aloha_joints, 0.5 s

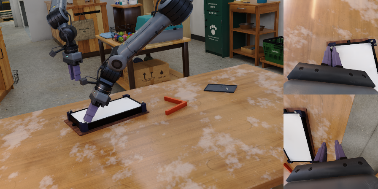R joints 41 69 -76 113 -64 -27 -43, 320 -353 150, 1 0 -100, -20 -98 0, 28. L joints 57 0 -116 62 -17 -34 -79, 495 -111 59, 49 -30 -82, -58 -81 -6, 6. Torso joints 577. Base. Camera 1299 819 583, -73 -59 -35, -59 80 -10
[0.988, -0.008, -2.018, 1.087, -0.294, -0.593, -1.383, 0.07, 0.722, 1.204, -1.335, 1.966, -1.125, -0.467, -0.753, 0.30, 0.577, 0.000, 0.000, 0.000]

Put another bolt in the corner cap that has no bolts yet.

[0.983, -0.006, -2.024, 1.087, -0.285, -0.594, -1.385, 0.06, 0.722, 1.204, -1.335, 1.967, -1.125, -0.468, -0.752, 0.30, 0.577, 0.000, 0.000, 0.000]
